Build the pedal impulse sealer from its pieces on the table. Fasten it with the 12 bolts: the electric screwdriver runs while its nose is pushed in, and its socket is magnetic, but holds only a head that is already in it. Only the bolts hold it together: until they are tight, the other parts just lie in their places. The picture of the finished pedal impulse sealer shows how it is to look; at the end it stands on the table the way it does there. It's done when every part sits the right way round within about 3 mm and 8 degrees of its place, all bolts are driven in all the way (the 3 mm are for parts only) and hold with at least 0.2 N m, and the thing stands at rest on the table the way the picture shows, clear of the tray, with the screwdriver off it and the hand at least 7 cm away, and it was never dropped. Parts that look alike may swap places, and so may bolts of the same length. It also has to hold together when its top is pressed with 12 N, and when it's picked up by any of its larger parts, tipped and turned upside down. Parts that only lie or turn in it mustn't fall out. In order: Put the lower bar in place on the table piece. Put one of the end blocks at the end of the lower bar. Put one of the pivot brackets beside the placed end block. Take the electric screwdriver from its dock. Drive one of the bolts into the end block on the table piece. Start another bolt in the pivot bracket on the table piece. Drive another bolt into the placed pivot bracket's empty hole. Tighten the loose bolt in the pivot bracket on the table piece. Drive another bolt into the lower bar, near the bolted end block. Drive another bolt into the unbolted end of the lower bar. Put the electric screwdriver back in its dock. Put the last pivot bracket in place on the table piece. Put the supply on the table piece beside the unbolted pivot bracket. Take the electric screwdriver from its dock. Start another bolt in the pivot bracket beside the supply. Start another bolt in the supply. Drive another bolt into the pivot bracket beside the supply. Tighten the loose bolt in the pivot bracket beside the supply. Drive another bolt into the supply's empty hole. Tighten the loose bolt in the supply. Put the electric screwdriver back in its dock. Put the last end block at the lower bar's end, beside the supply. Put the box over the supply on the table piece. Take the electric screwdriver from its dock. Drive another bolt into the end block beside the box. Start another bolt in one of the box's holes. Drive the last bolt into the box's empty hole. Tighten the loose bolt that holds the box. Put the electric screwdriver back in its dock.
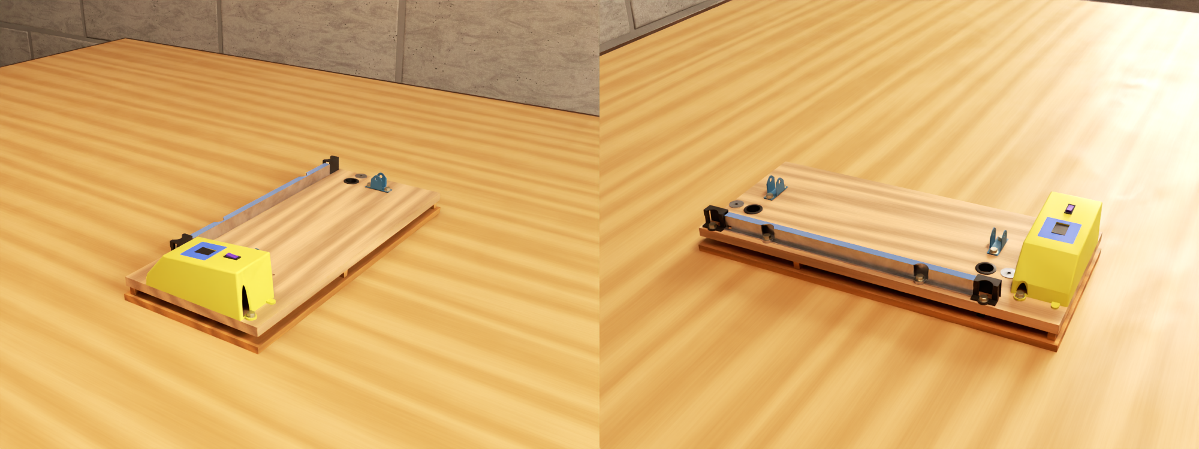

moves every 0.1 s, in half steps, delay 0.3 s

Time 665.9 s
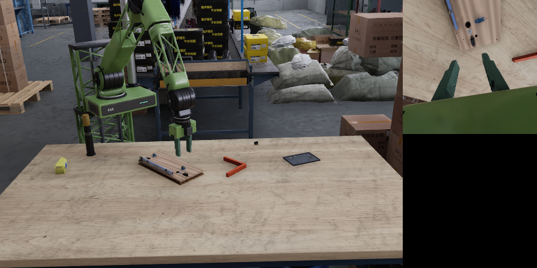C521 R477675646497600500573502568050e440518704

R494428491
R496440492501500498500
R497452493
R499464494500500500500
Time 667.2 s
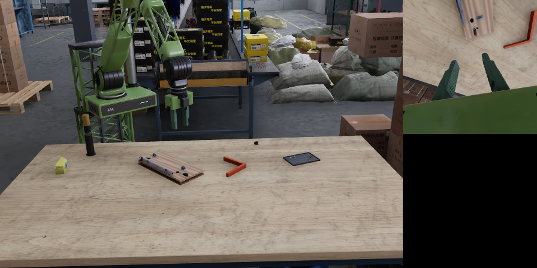C521 R476648642498600500573502568050e431505714

B506509483
B509512477
B510515471
B511518466
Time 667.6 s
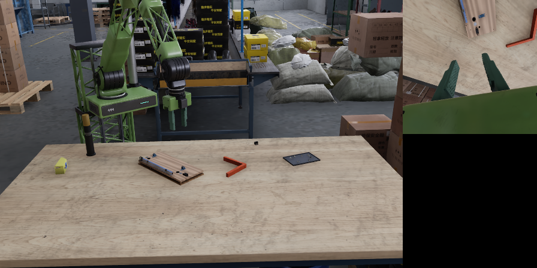C521 R473648639498600500575502566050e430505712

B513522461
B515526456
B517530451
B517535447
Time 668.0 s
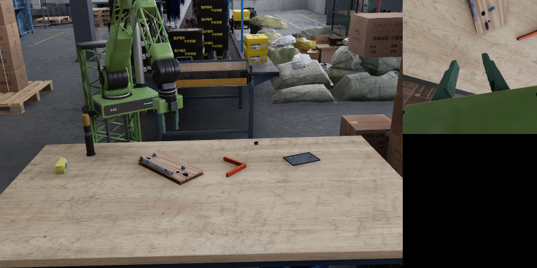C521 R460648627498600500583501556050e427505706

B517540443
B517544439
B516548435
B515552431
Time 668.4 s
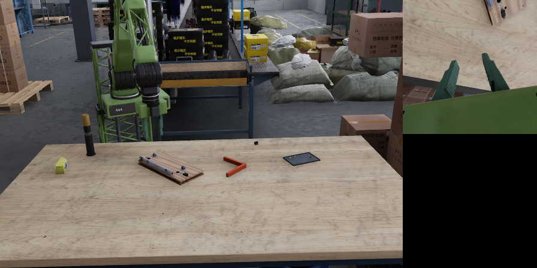C521 R444648615498600501591501542050e424505698

B514557429
B511561427
B507565424
B504567422
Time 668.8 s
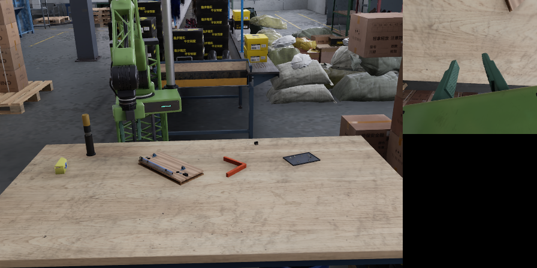C521 R422648608498600501598501521050e420505693

B500569421
B496570421
B492570420
B487569420
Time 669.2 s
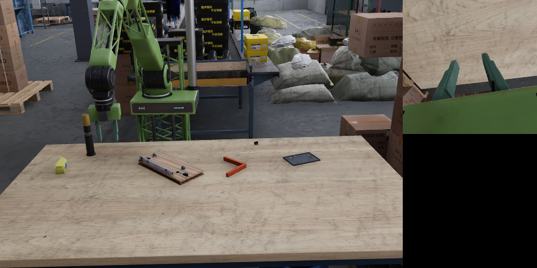C521 R403648612499600502600501500050e418505695

B483568420
B479566421
B475562422
B473558424
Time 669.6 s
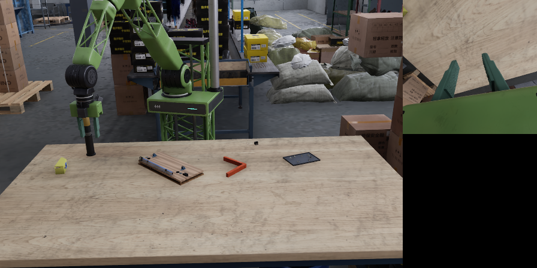C521 R383648628499600502597501476050e418505705

B472555426
B470550429
B468544432
B469539435
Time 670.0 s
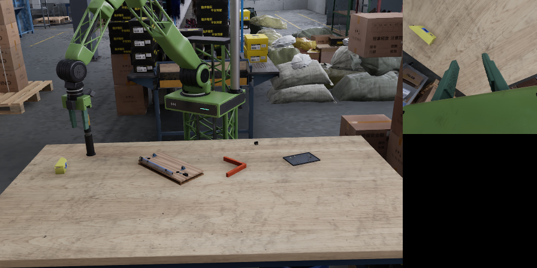C521 R368648655500600502589501454050e420505721

B470535438
B471531442
B473526446
B475522451
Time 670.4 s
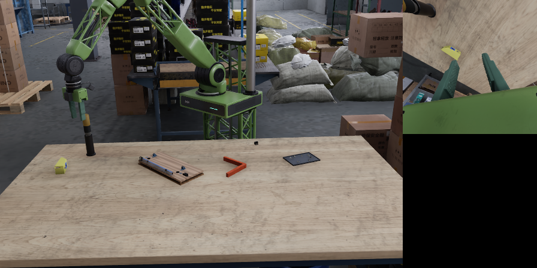C521 R358648689500600502576501435050e424505740

B477518456
B479515461
B483513466
B486510471
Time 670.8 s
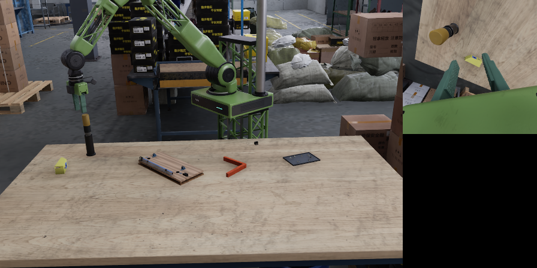C521 R354648716500600502566501425050e427505756

B488507477
B491505483
B494503489
B497501494
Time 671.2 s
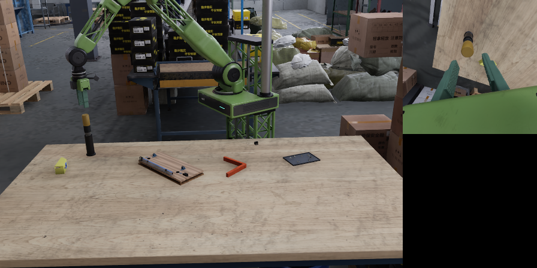C521 R353648732500600502559501419050e429505767

hold
hold
hold
hold
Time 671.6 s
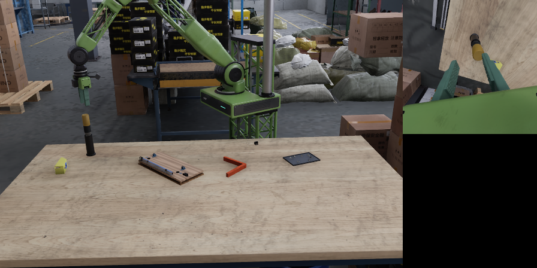C521 R353648734500600502558501419050e430505770

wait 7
R501504496
R499512487500498500500
R499520480
R500526476500496500500
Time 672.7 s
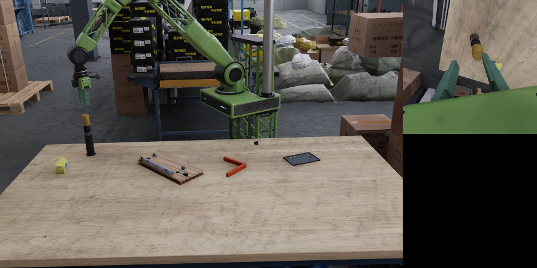C521 R353648734500600502558502419050e430505769

R501528477
R500526483500498500500
R498516492
R499506497
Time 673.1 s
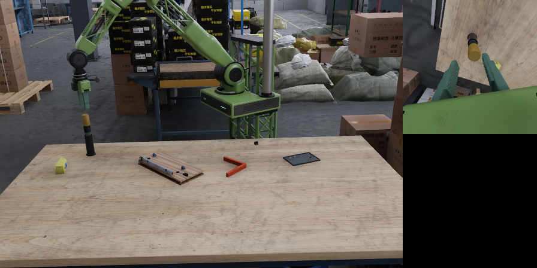C521 R353654729500600502560502420050e427509765

hold
hold
hold
hold
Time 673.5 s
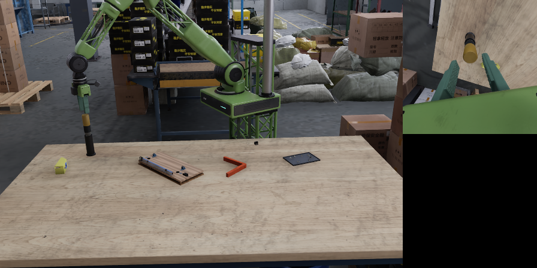C521 R353656728500600502560502420050e426510764

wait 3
R500502500500500500494
R500512500
R500522500
R500536500
R500548500
R500554500
R499554502
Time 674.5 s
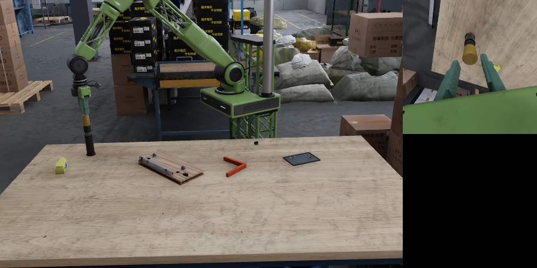C521 R353659728500600502560502420044e424512763

R499550502
R500544500
R500536500
R500530500
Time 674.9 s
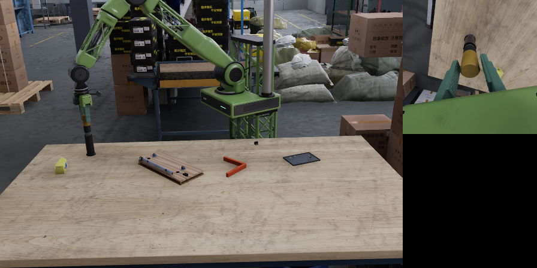C521 R353671729501600502560501420044e419519761

R500524500
R501518498
R501510498
hold
